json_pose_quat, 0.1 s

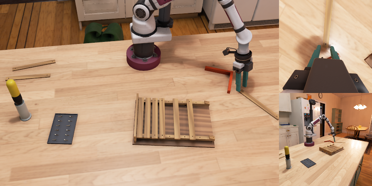R 271 404 28, 22 13 -97, 51 -86 0, 34. Camera 1131 -171 995, -67 9 -74, 13 99 0
{"arm": {"position": [0.271, 0.404, 0.028], "rotation": [0.033, -0.956, -0.261, -0.126], "gripper": 0.034}}

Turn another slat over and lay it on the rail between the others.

{"arm": {"position": [0.277, 0.408, 0.020], "rotation": [0.034, -0.956, -0.261, -0.127]}}
